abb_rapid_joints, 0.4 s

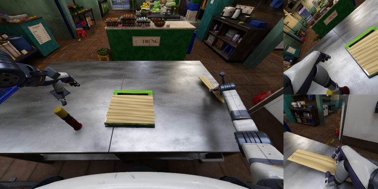R joints 34 41 -12 59 11 -52 91, 688 -604 31, 59 10 -80, 17 -99 -1, 32, tips 15 14 111, 16 78 110, 7 45 63, -10 43 56, -22 42 51. L joints 74 87 -55 134 75 -79 48, 429 330 267, 0 0 -100, -100 0 0, 96, tips 15 12 123, 21 -106 124, 4 -106 125, -13 -107 122, -28 -104 102. Torso joints 638. Base. Head 0 48. Camera 129 0 588, 67 0 -74, 0 -100 0
T_ROB_R: MoveAbsJ [34.5,40.8,-11.6,59.0,10.6,-51.5,91.0], vmax, fine, tool0;
T_ROB_R: g_MoveTo 32.0;
T_ROB_R: Set_thumb [15.0,14.2,110.9];
T_ROB_R: Set_index [15.7,77.7,110.5];
T_ROB_R: Set_middle [6.5,44.8,62.9];
T_ROB_R: Set_ring [-10.1,42.7,56.5];
T_ROB_R: Set_little [-21.8,41.5,51.0];
T_ROB_L: MoveAbsJ [74.1,87.1,-55.3,134.3,75.4,-78.9,48.0], vmax, fine, tool0;
T_ROB_L: g_MoveTo 96.0;
T_ROB_L: Set_thumb [15.1,12.0,123.1];
T_ROB_L: Set_index [21.1,-105.7,124.2];
T_ROB_L: Set_middle [4.0,-106.2,125.3];
T_ROB_L: Set_ring [-12.5,-106.9,121.5];
T_ROB_L: Set_little [-28.1,-104.4,102.2];
Set_torso [638.1];
Set_base [0.0,0.0,0.0];
Set_head [0.0,47.9];

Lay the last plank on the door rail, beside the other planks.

T_ROB_R: MoveAbsJ [33.7,41.6,-11.2,62.6,11.8,-53.9,90.3], vmax, fine, tool0;
T_ROB_R: g_MoveTo 16.8;
T_ROB_R: Set_thumb [15.9,26.3,108.7];
T_ROB_R: Set_index [17.4,66.2,106.8];
T_ROB_R: Set_middle [6.5,44.8,63.4];
T_ROB_R: Set_ring [-10.2,42.9,56.3];
T_ROB_R: Set_little [-21.7,42.1,51.7];
T_ROB_L: MoveAbsJ [74.1,87.2,-55.3,134.4,75.5,-78.8,47.9], vmax, fine, tool0;
T_ROB_L: Set_index [21.1,-105.6,124.2];
Set_base [0.0,0.2,0.0];
